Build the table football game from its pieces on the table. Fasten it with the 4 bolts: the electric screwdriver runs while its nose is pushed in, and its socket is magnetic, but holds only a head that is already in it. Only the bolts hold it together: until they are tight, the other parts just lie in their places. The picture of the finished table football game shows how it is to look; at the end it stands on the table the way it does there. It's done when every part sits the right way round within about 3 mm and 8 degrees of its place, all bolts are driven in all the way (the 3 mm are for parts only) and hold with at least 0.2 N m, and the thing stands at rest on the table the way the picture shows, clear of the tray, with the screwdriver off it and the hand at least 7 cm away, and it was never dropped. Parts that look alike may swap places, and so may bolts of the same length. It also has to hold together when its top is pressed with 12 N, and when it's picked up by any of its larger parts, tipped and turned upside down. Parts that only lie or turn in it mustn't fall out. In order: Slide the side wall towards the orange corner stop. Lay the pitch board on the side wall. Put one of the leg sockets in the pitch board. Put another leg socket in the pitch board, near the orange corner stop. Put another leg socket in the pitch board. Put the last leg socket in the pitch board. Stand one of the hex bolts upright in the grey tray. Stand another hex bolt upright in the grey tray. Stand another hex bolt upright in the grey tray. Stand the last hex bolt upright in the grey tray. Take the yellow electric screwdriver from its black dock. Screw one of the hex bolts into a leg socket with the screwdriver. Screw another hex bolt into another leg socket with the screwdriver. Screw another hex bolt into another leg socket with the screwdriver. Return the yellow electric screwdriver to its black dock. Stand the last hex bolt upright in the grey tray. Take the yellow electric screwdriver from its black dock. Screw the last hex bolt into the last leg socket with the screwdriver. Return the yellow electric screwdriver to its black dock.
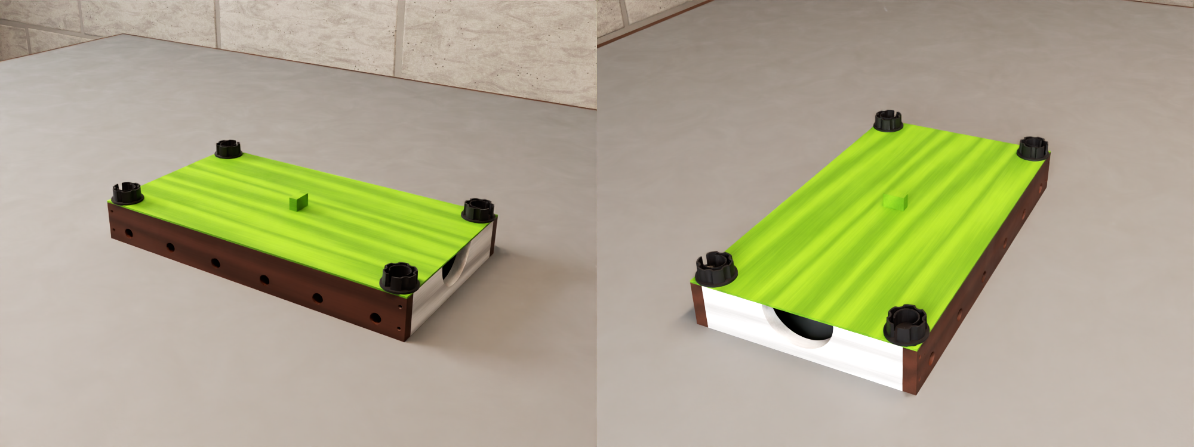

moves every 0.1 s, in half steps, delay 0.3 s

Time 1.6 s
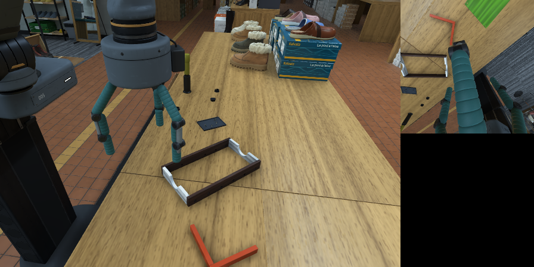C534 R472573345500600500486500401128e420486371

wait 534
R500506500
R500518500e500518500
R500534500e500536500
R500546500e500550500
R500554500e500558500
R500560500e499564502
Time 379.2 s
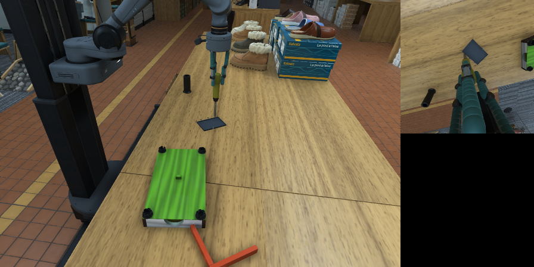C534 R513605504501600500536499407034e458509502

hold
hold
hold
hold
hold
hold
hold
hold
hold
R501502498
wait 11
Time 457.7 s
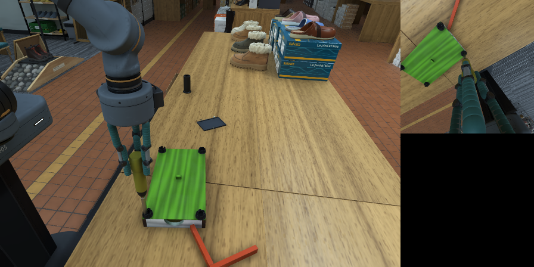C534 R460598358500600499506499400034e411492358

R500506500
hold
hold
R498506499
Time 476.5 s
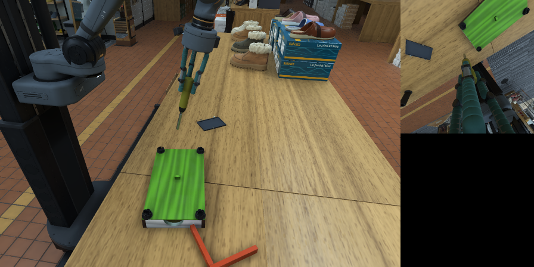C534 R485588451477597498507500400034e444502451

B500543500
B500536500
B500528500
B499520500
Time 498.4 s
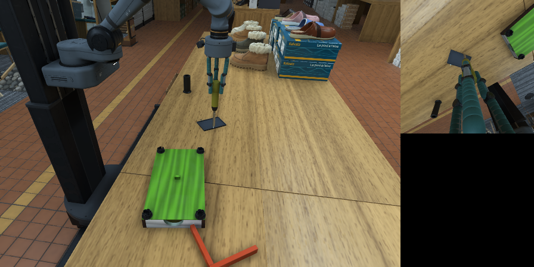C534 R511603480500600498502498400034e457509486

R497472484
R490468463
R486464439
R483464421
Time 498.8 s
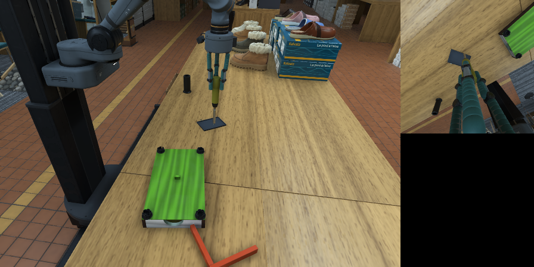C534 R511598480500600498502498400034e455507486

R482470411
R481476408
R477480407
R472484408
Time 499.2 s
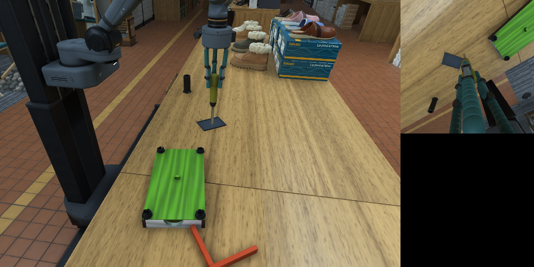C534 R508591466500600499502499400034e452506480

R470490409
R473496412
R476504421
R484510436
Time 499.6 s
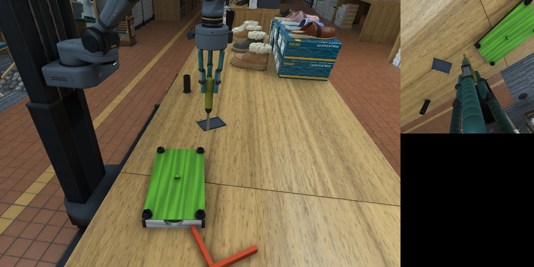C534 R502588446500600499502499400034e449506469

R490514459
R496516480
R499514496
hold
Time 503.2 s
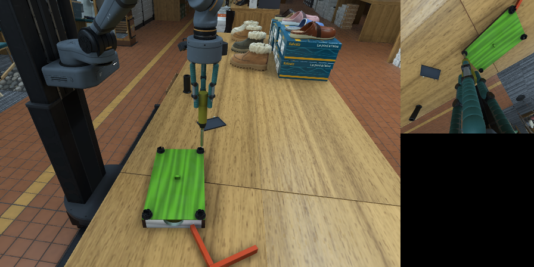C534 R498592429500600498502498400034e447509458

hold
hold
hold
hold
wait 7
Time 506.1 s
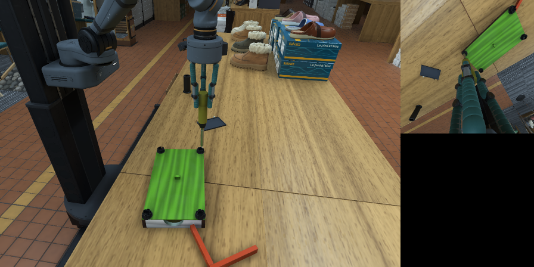C534 R498592429500600498502498400034e447509458

R500504500
R502508501499500502500
R503510499
R503508499
R500504500
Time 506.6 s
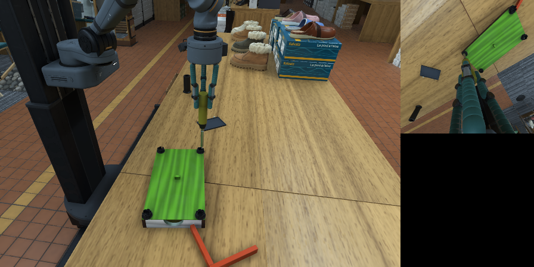C534 R498593429500600498502498400034e447509457

R498502499
hold
hold
hold
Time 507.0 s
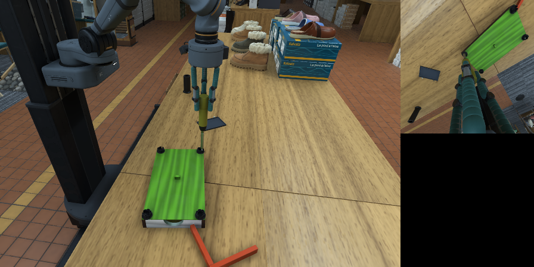C534 R498594428499600498502498400034e448511457

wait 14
R497500501
R496502501501500498500
hold
hold
R500498500
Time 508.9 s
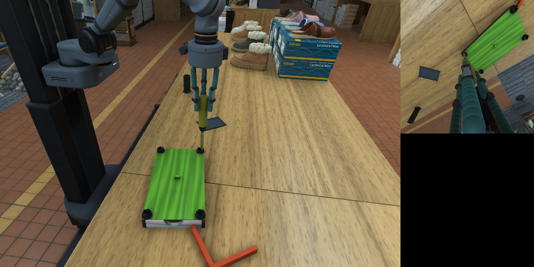C534 R498595428499600498502498400034e448510457

hold
hold
hold
hold
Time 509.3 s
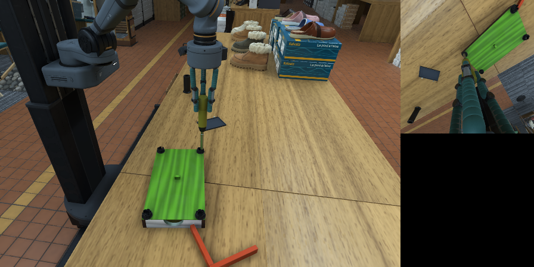C534 R498595428500600498502498400034e447510457

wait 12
R501500498
R501502498
R500500500
hold
R499498502
hold
hold
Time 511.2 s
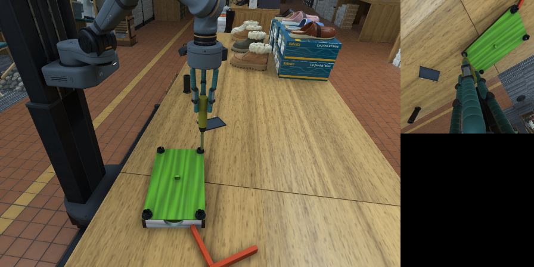C534 R498595428500600498502498400034e448510457

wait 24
R498496499
hold
R497496501
R499496504499500502500
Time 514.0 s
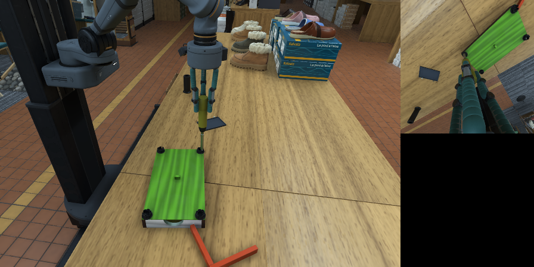C534 R498595428500600498502498400034e448510457

hold
hold
hold
R498498499
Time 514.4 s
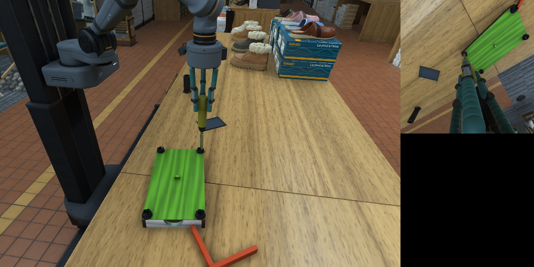C534 R498595428499600498502498400034e447510457

hold
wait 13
R503498499
R503500497502500501500
hold
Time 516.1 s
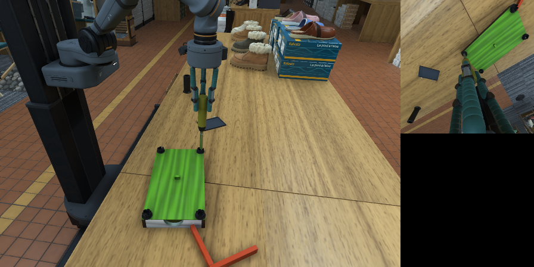C534 R498595429499600498502498400034e448510457

hold
hold
hold
hold
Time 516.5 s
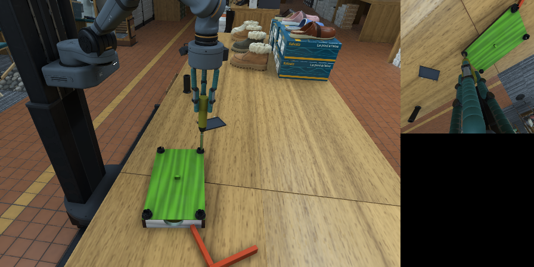C534 R498595428499600499502499400034e448511457

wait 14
R500496500
hold
hold
R499498502
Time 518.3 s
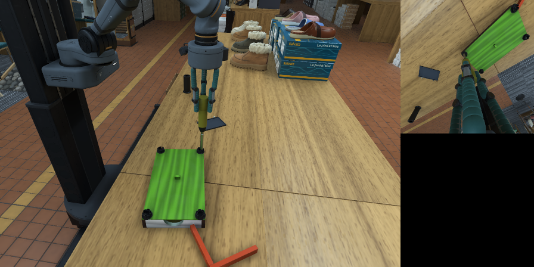C534 R498595428499600499502499400034e448511457

hold
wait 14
R497498501499500497500
hold
hold
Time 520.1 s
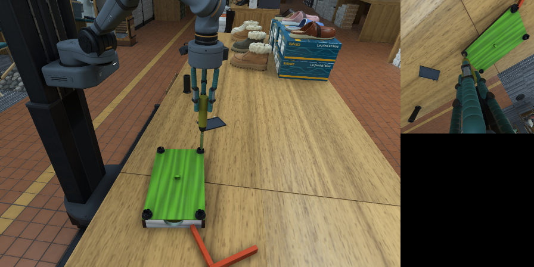C534 R498595428499600499502499400034e448511457

R499498502
hold
hold
hold
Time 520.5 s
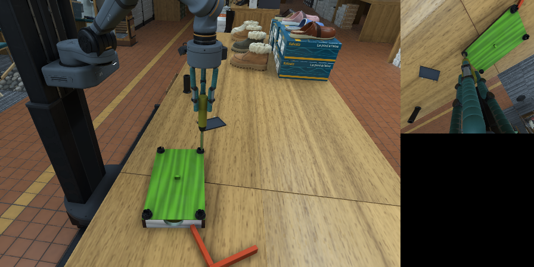C534 R498595428500600498502498400034e447510457

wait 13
R499496497502500501500
hold
hold
hold
hold
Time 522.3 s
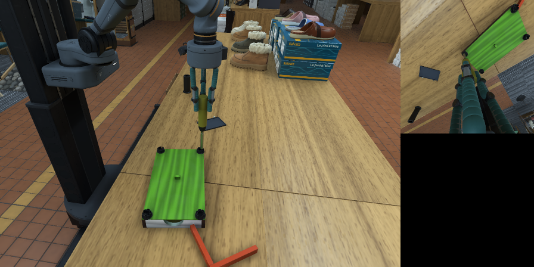C534 R498595429499600499502499400034e448510457

hold
hold
R500498500
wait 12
R501500503497500501500
R503500503
hold
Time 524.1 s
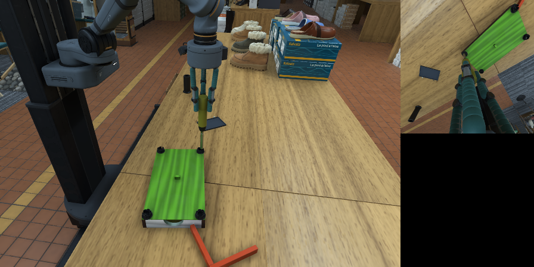C534 R498595428499600499502499400034e448510457

hold
hold
hold
hold
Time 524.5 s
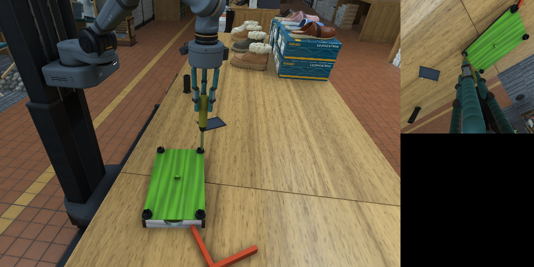C534 R498595429499600498502498400034e448511457

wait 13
R497500501
R497502501
R498500499
R498500499
R500498500
hold
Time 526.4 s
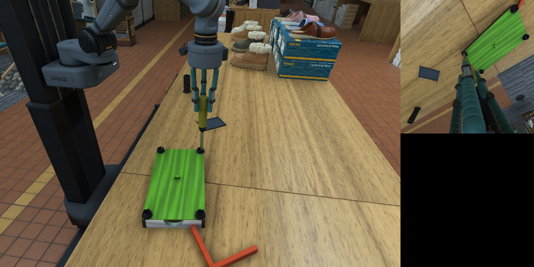C534 R498595429499600498502498400034e448510457

hold
hold
hold
hold
hold
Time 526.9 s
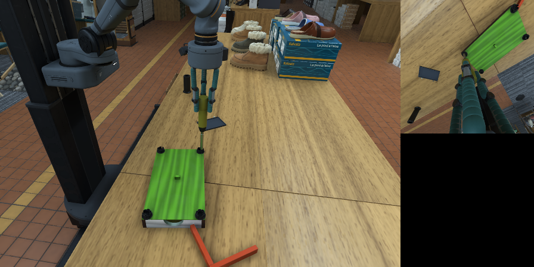C534 R498595429499600498502498400034e448511457

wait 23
R498496499
R499494502
hold
R502498501
hold
hold
hold
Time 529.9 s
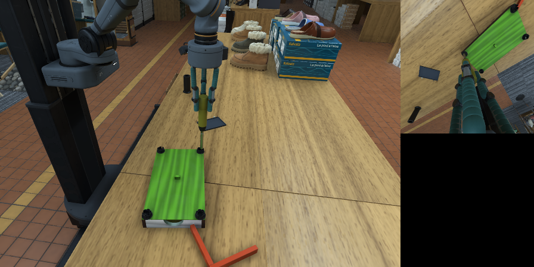C534 R498595429499600498502498400034e448510457

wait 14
R497500501
R497502501
hold
R500498500
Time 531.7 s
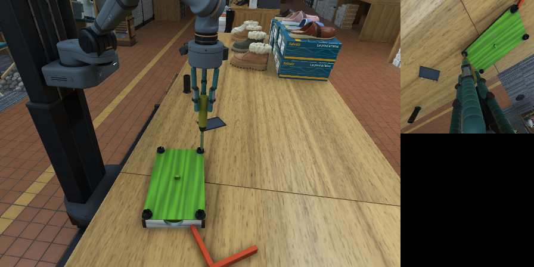C534 R498595429499600498502498400034e448511457

hold
hold
hold
hold
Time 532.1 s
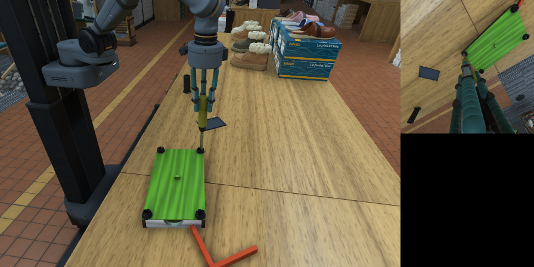C534 R498595429499600498502498400034e448510457

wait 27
R498496499
R499496497501500498500
R499498497
hold
hold
hold
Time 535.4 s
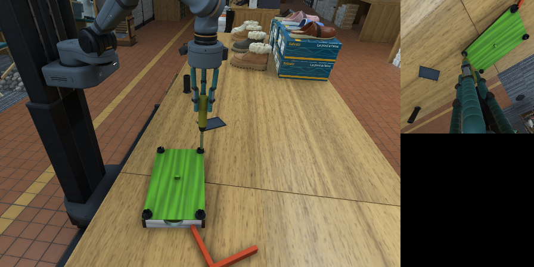C534 R498595428499600498502498400034e448510457

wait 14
R500500500
hold
R497500501
R496500501
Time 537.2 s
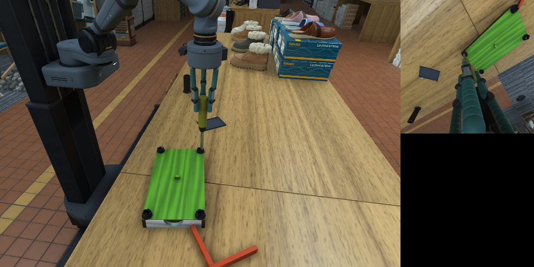C534 R498595428500600498502498400034e448510457

R497500501
R497500501
R499502502
R499502502
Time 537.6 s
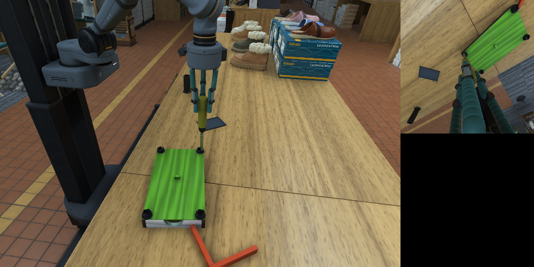C534 R498596428500600498502498400034e447510457

hold
hold
hold
hold
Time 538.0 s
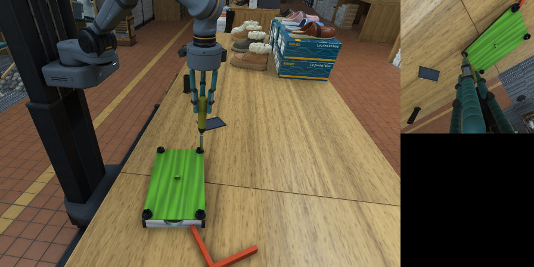C534 R497597429500600498502498400034e447510457

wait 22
R500498500
R502498501499500502500
R504496499
hold
hold
hold
hold
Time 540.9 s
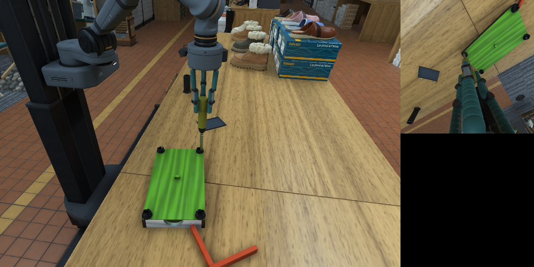C534 R498596429499600498502498400034e448511457

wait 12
R499500502
R499508502
R500516500
R500518500
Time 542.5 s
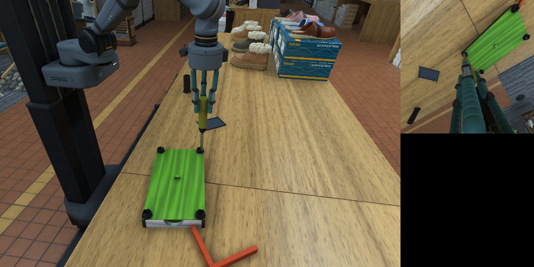C534 R498596428499600498502498400034e448511457

R500512500
R500506500
hold
hold
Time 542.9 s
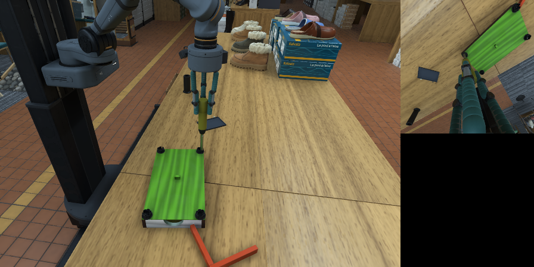C534 R498598429499600498502498400034e449511457

hold
hold
hold
hold
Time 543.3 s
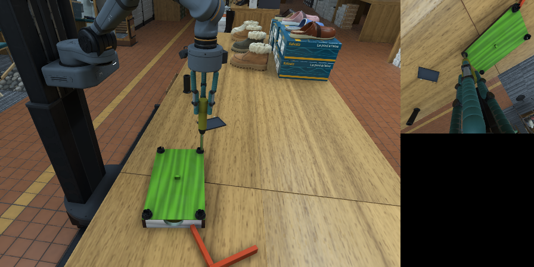C534 R498598429499600498502498400034e449511457

hold
hold
hold
hold
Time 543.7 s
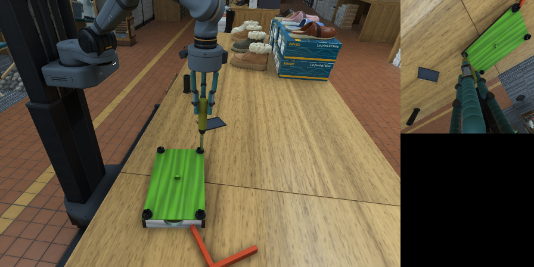C534 R498598429499600498502498400034e449511457

hold
hold
hold
hold
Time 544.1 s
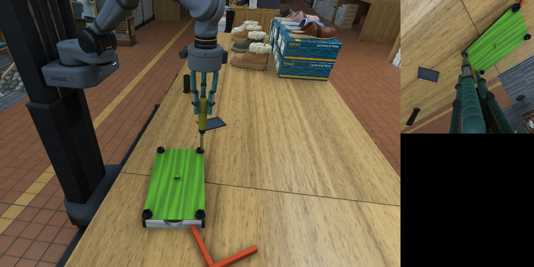C534 R498598429499600498502498400034e449511457

R500508500500502500500
hold
hold
hold
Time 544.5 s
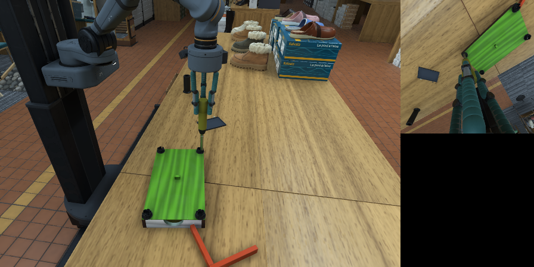C534 R498598429499600498502498400034e449511457

R500506500500502500500
hold
hold
R503508499
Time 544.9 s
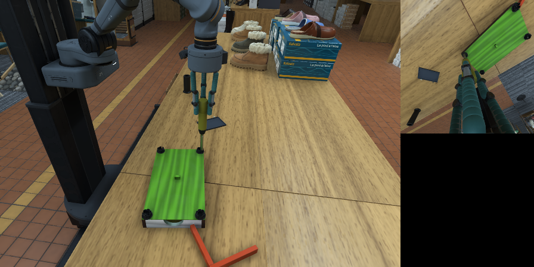C534 R498598429499600498501498400034e449511457

R503508499500502500500
hold
R500506500500502500500
hold
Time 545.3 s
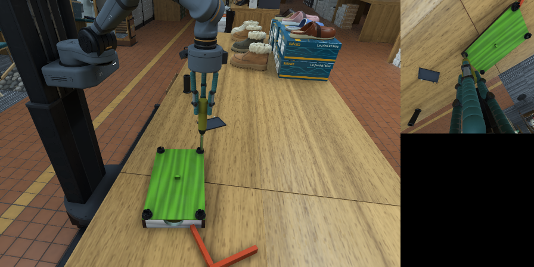C534 R498598429499600498500498400034e449511457

hold
hold
R500508500500502500500
hold
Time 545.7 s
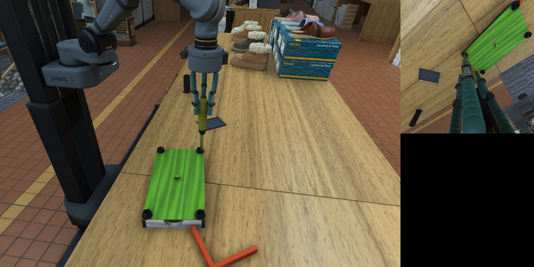C534 R498598429499600498498498400034e449511457

R500506500
hold
R500506500500502500500
R500498500500500500500
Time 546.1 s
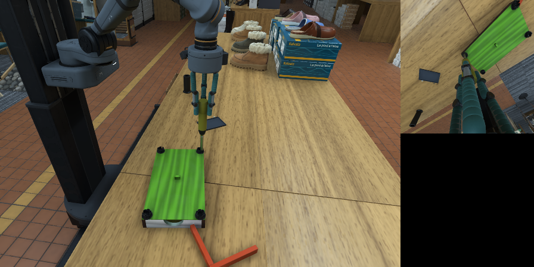C534 R498599429499600498498498400034e449511457

hold
hold
R500502500
hold
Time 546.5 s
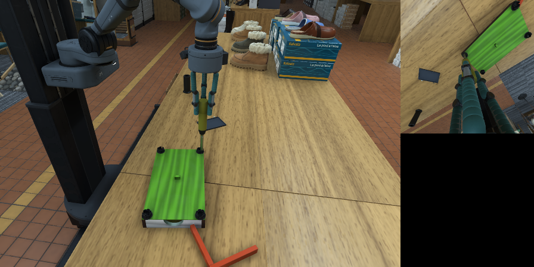C534 R498598429499600498499498400034e449511457

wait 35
R500504500
hold
R501506498500502500500
hold
hold
R500504500500502500500
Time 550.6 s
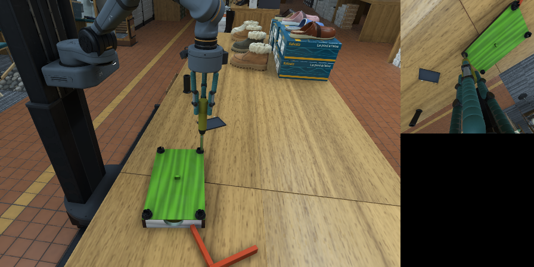C534 R498598429499600498498498400034e449511457

R500506500
hold
hold
R502506501500504500500
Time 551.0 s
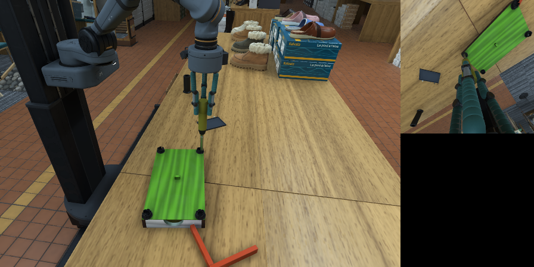C534 R498598429499600498497498400034e449511457

hold
hold
hold
R501506498500502500500
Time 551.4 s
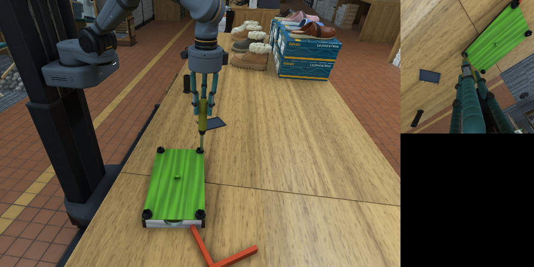C534 R498599429499600498496498400034e449511457

hold
hold
hold
hold
hold
